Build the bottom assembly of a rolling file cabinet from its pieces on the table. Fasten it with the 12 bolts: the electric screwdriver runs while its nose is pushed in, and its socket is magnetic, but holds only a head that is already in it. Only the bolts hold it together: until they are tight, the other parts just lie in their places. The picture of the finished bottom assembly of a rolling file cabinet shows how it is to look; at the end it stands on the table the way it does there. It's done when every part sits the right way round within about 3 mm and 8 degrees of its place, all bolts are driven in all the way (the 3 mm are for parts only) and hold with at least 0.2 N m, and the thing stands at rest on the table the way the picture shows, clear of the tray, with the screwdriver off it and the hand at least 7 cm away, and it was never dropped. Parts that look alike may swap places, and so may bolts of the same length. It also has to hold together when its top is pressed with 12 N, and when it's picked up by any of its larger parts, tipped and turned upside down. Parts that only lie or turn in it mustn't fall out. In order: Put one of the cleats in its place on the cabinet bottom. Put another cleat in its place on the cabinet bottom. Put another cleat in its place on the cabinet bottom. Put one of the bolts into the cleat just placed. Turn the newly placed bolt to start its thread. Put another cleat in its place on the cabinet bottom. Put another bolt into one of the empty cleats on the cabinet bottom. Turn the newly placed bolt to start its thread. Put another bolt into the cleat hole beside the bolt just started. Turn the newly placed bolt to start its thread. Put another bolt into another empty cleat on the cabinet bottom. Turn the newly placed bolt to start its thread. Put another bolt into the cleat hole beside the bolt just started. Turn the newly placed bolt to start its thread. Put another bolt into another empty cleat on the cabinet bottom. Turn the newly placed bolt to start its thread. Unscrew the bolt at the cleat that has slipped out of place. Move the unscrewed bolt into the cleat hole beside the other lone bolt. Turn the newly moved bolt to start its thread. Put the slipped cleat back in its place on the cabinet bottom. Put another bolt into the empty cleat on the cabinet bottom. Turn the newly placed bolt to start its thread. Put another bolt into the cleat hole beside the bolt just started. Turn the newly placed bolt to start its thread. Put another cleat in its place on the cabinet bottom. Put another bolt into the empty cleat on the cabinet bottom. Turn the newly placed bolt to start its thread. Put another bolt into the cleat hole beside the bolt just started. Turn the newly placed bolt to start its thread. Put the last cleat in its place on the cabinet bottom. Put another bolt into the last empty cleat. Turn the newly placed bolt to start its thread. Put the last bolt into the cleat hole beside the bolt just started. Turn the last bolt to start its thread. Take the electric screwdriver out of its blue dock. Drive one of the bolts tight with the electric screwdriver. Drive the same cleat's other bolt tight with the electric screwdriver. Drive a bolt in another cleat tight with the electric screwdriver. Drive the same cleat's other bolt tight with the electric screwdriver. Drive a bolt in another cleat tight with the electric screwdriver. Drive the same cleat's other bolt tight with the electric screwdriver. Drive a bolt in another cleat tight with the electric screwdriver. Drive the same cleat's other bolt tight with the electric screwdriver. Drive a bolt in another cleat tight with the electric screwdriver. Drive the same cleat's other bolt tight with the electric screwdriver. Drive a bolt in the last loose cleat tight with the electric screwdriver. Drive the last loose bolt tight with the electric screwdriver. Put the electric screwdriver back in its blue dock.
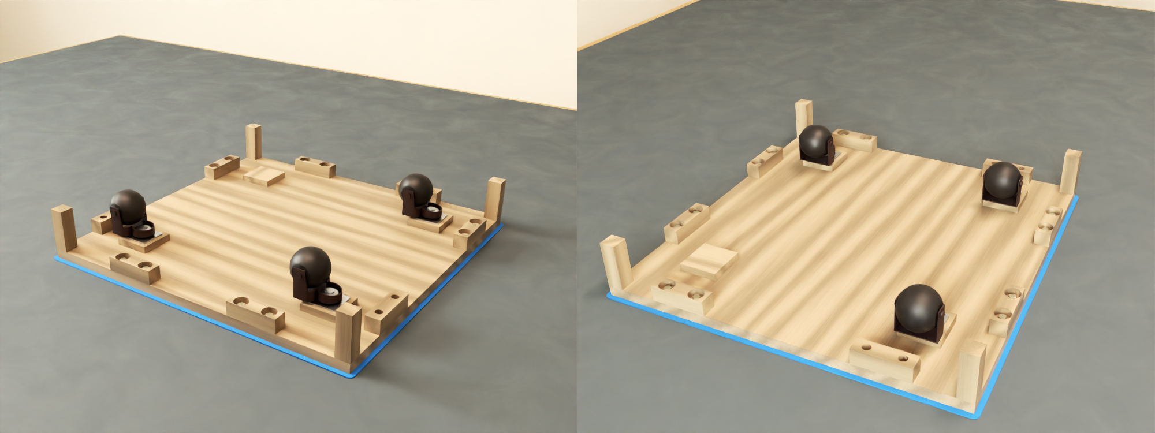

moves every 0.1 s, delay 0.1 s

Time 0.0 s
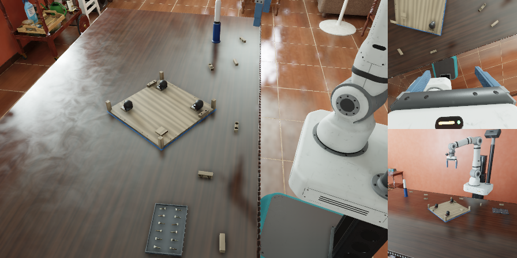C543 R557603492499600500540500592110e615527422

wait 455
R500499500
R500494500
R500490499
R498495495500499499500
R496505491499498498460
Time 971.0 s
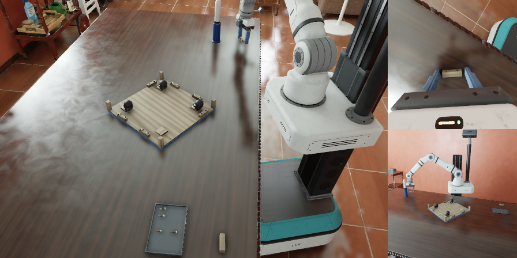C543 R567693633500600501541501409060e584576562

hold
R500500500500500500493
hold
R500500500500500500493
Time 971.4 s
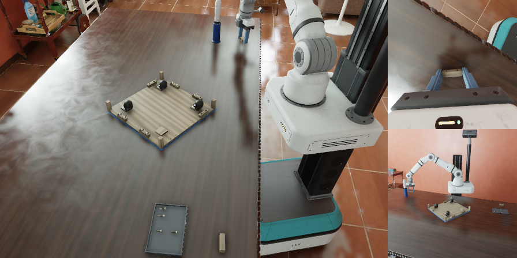C543 R567693633500600501541501409046e584576562

hold
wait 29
R500499500
R499495499
R499491496500499500500
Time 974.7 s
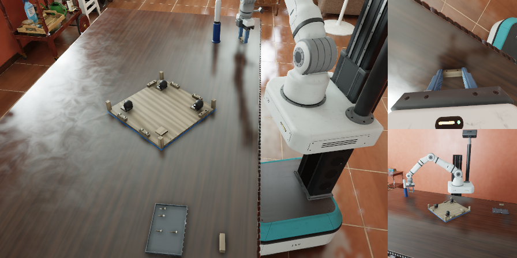C543 R567693633500600501541501409046e584576562

R497492489500495500500
R496496481500491500500
R495498474500487500500
R495500468499485500500
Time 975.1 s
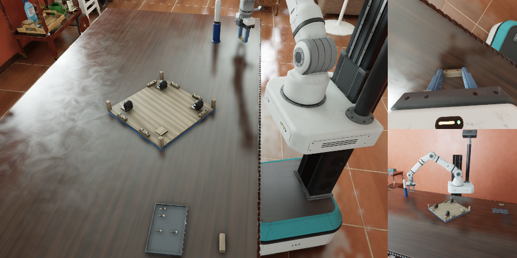C543 R566691629500600501547501412046e583571559

R494500465499484500500
R494500464500483500500
R494499466500484500500
R495500470499486500500
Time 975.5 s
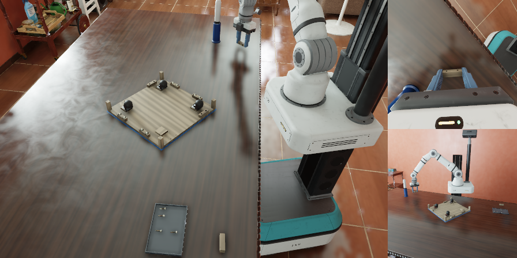C543 R564691612499600501569501428046e581562551

R496500476499489500500
R497500481500491500500
R497503487500493500500
R498506492499496500500
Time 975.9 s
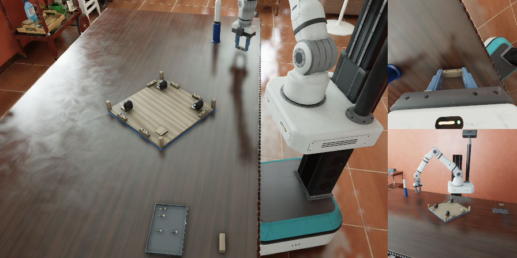C543 R562691602499600501580501440046e580559547

R499507496
R500506498500500500500
hold
hold
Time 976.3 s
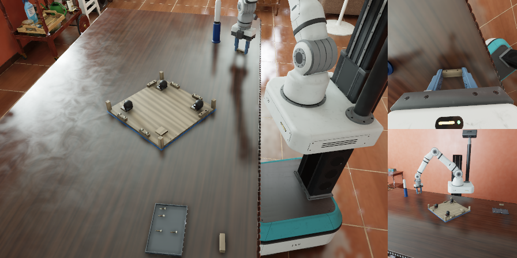C543 R562693601499600500581501441046e579560548

hold
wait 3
R500500500500500500514
hold
hold
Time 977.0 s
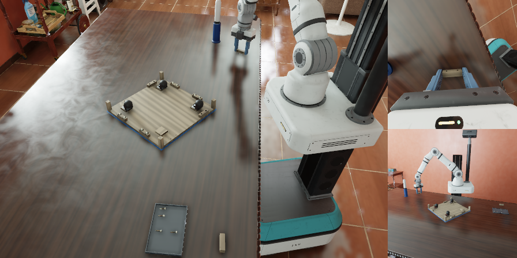C543 R562693601499600500581501441057e579560548

hold
hold
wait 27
R500500500501500499500
R500499500503500498500
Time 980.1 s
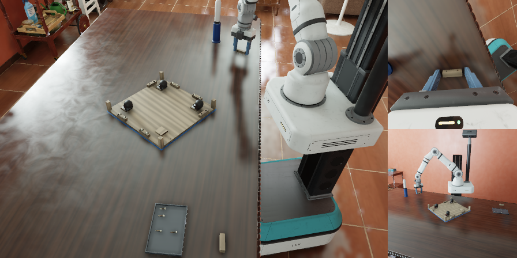C543 R562694601500600501581500441060e579560548

R499498500505499496500
R499497500507499495500
R500497501509500494500
R501498501510500493500
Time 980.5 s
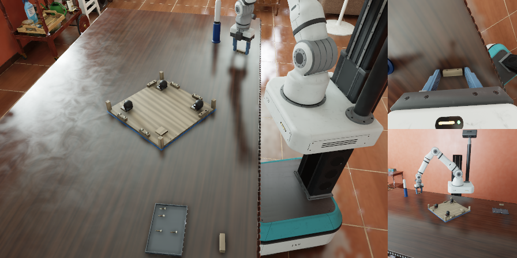C543 R562693601506599509581500442060e577558546

R500498500510500493500
R499498499510500493500
R500498499510500493500
R500498500510500492500
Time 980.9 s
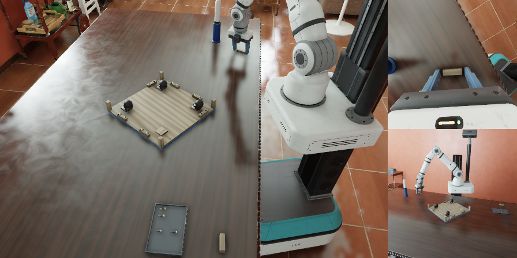C543 R562692601517595525582501442060e572556542

R500498500510501492500
R500498500511501492500
R500498500512500491500
R499498500513500491500
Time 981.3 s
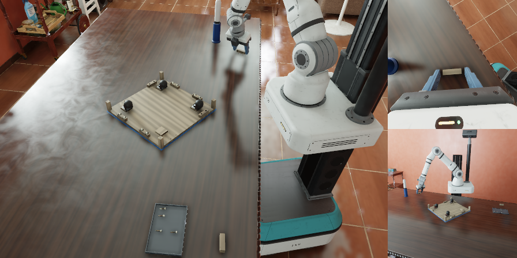C543 R562691601528588539581500442060e567557540

R499498499513500491500
R499498499512500492500
R500498499509500494500
R500499499507500495500
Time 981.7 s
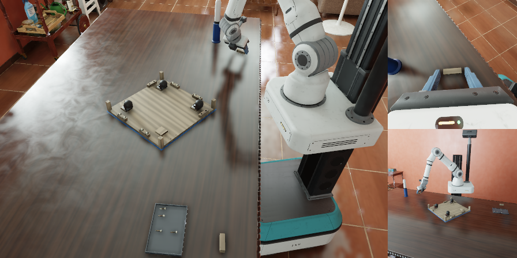C543 R561691601537577552581500442060e561559539

R500499500506500496500
R499499500504500497500
R500499500502500498500
hold
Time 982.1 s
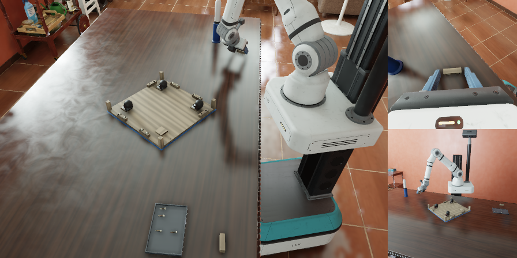C543 R561690601541571557581500442060e557562539

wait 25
R500501500
R500504501
R500505501500501500493
hold
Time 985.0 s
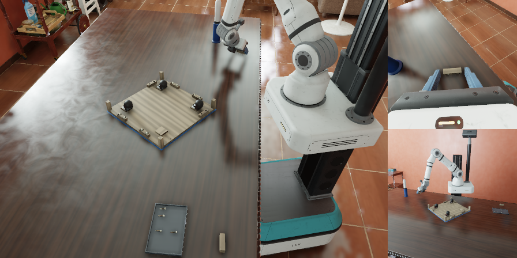C543 R562691601541571557581500442060e557563540

hold
R500500500500500500493
hold
R500500500500500500493
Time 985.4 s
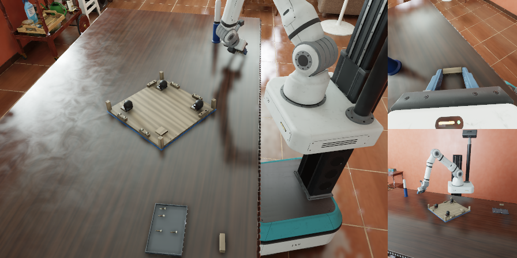C543 R562692601542571557581500441046e557563540

hold
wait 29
R500499500
R500495500
R500489500
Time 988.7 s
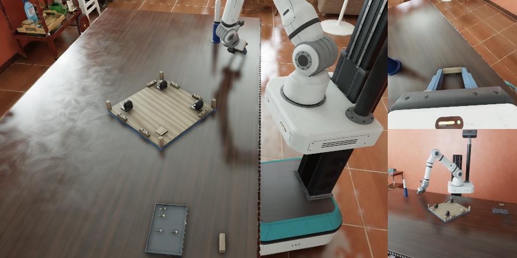C543 R562692601542571557581500441046e557562540

R500481500
R498475499500500501500
R487475491497497502500
R473479482494493504500
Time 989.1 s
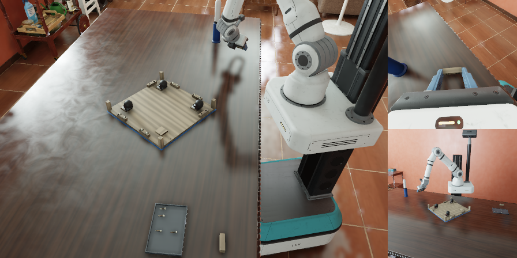C543 R561683600541571557581501441046e560555534

R462487476491490506500
R457494473489488506500
R454498471488487506500
R452499469487487506500
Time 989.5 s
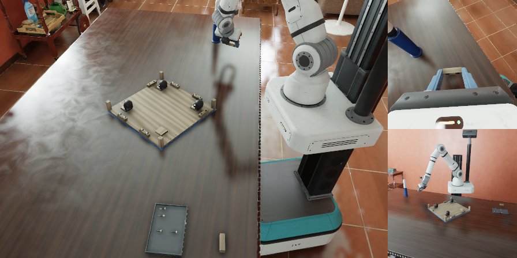C543 R544678590526581552589500455046e559549524

R453500468487488506500
R453501467487488505500
R454501464486487505500
R456501462486487504500
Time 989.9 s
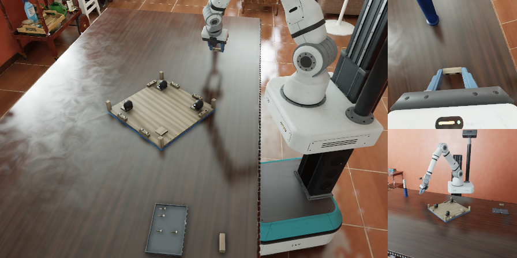C543 R524678575511591539596500472046e556547517

R458502461486487503500
R460503459485487503500
R463502456485487502500
R465501455485487501500
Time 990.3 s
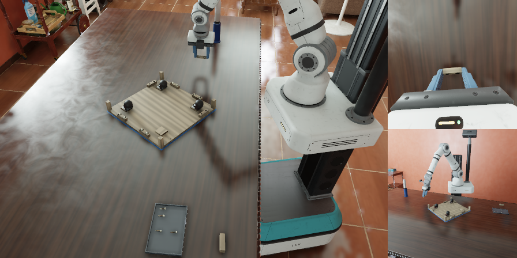C543 R507679558502598521600500490046e552547512

R468501453485487500500
R470502453485487500500
R473502451486487499500
R476502449486487498500
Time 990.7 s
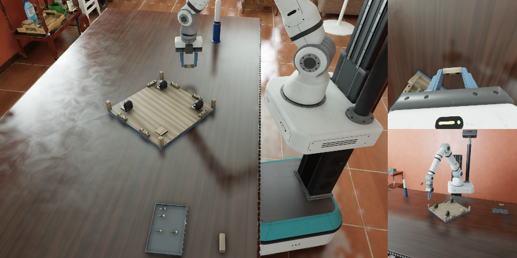C543 R493679538500600501600500510046e546550508

R478500446485487498500
R481499445485487497500
R484499445486487496500
R486499445486487496500
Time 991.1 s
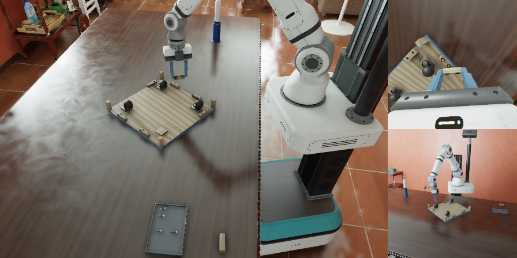C543 R484678516505598482596500529046e539553502

R489499446486488495500
R492499446486488494500
R495499446487487493500
R497499445488487493500
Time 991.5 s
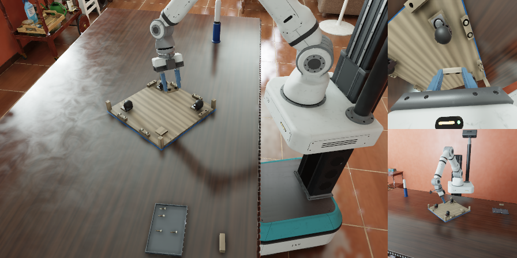C543 R480678495515593467590501544046e534557497

R500499444488488493500
R502499445488488492500
R502500447489488492500
R501501450490489492500
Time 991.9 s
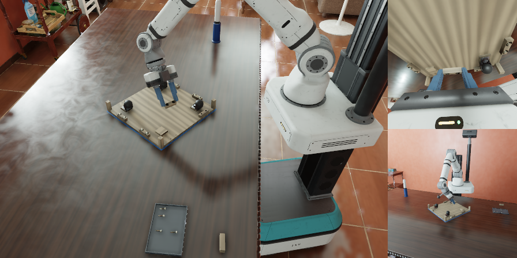C543 R480677469535583456579500562046e524564486

R501503457491491493500
R501505465493492494500
R500508473495494495500
R499510480496496496500
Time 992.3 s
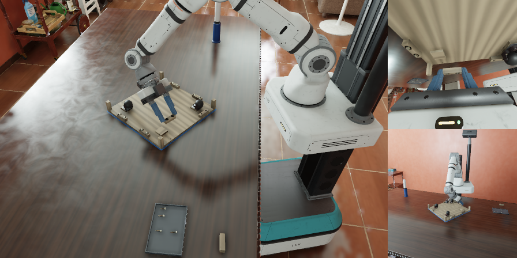C543 R481679452549573452569501572046e518572478

R500510489498498498500
R500509496
R500506500
hold
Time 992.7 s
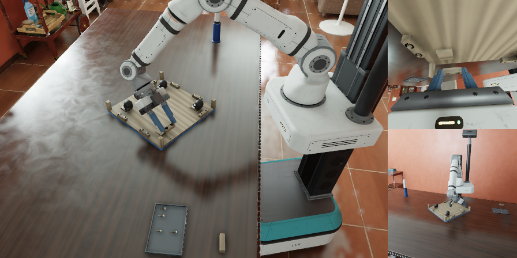C543 R480683447552571452568501574046e516576477

hold
hold
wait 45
R501500499
R502502497
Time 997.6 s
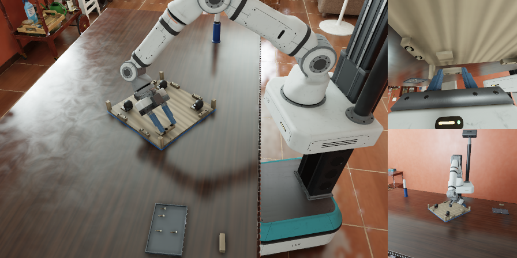C543 R480683448552571452568501574046e516576477

R503503496
R504504497
R504503497
R504503497500500499500
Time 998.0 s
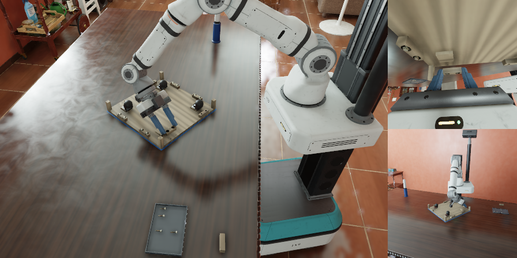C543 R482685446552571452568501574046e516576476

R503503497
R503504497
R503504497
R503504498
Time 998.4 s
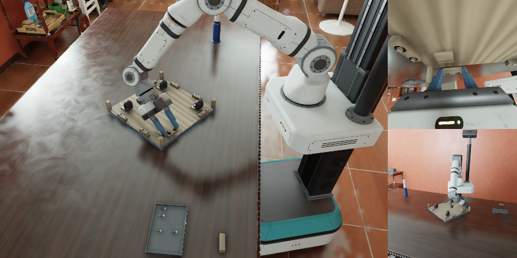C543 R483686445552571452568500574046e515577475

R502504498
R501504499
R501504499
hold
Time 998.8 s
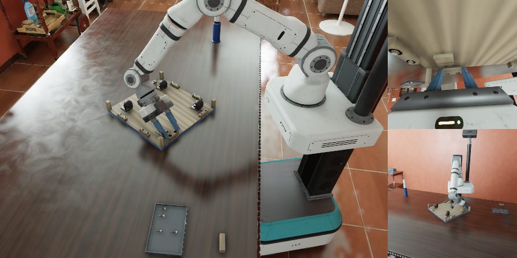C543 R484688444552571452568500574046e515578475

R500501500
R500501500
hold
R501501500
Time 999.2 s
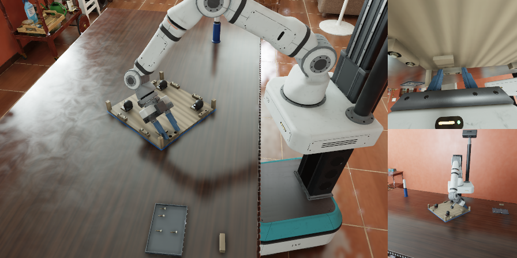C543 R484689444552570452568500574046e515578474

hold
R500500500
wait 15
R500499500
R501498500
R501498500499500500500
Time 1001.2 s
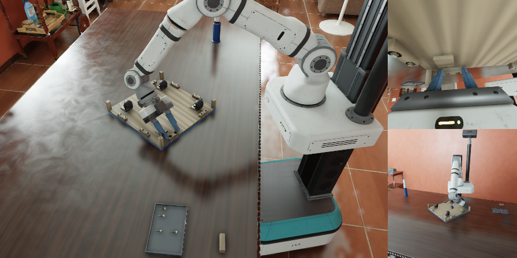C543 R484688444552571452568500574046e515578474

R501499501498500500500
R501501501
hold
hold
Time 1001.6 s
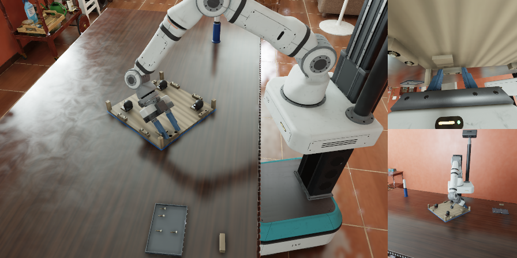C543 R484688444552570451568501574046e515578475

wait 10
R500500500500500500514
R500500500500500500510
hold
hold
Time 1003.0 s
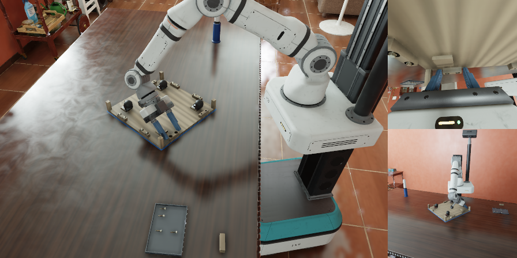C543 R484688444552570451568501574056e515578475

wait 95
R499497501
R498492503
R497489502500498500500
R499489499499494500500
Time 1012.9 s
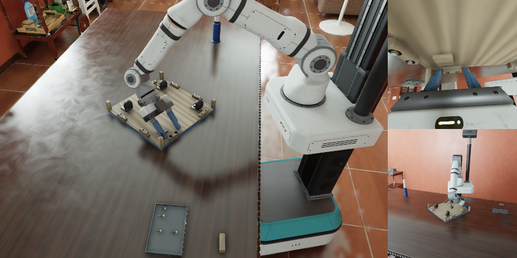C543 R483686445552570451567501574056e515577475

R501492495499490499500
R504495491500486499500
R505497488500483499493
R506498486499482499500
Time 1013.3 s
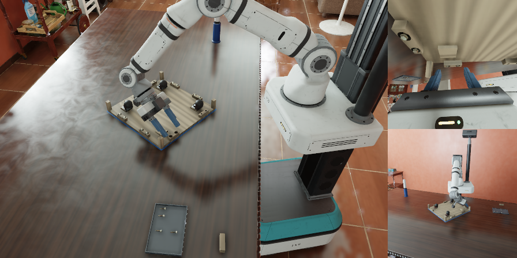C543 R484683443559569458557501582056e515578472

R506498486499481499500
R507499486500481499493
R507499486500481499500
R506499486500481498493
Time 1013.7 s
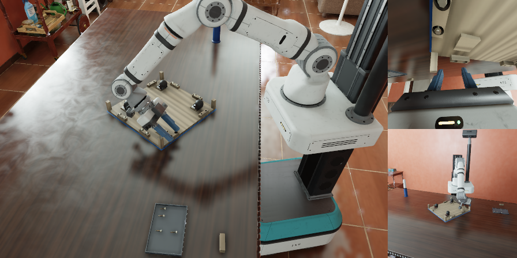C543 R487683437570568478529501596042e514582460

R505499487500481498500
R505499487500481499493
R506498486500481499500
R506499486500480499493
